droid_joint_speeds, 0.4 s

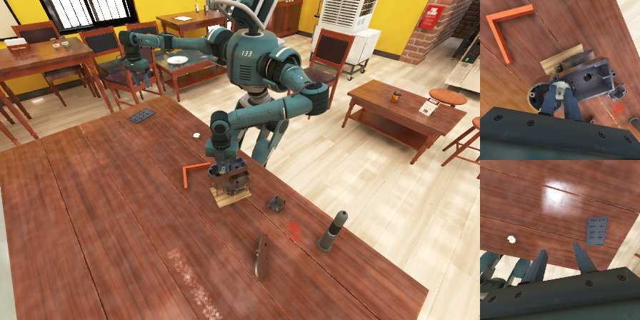R joints 85 60 -68 95 -91 108 8, 469 -338 274, 0 1 -100, 46 -89 0, 50. L joints 105 57 -115 98 -83 77 -103, 470 312 166, 0 0 -100, -62 78 0, 16. Torso joints 383. Base. Camera 806 777 766, -48 -53 -70, -74 67 1

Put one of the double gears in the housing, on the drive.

[-0.21, 0.02, -0.05, 0.42, -0.03, -0.20, 0.36, 0.51, 0.00, 0.00, 0.00, 0.01, 0.00, 0.00, 0.01, 0.72, 0.000, 0.000, 0.000, 0.000]
